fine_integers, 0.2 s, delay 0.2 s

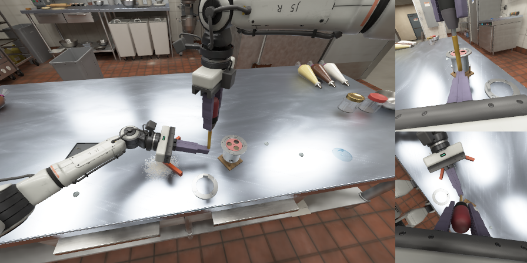R 489 -40 203, 0 0 -100, 87 -50 0, 36. L 489 -29 65, 0 -97 -26, -100 0 1, 0. Base. Head 0 45. Camera 152 0 497, 71 0 -71, 0 -100 0
48914,-3996,20264,-27209,-15676,58,3565,48888,-2868,6474,13978,-13939,10692,0,0,0,0,-11,7861

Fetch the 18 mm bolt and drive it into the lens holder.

48907,-3991,20353,-27220,-15683,13,2566,48871,-2857,6489,13972,-13936,10695,21,3,1,0,5,7861
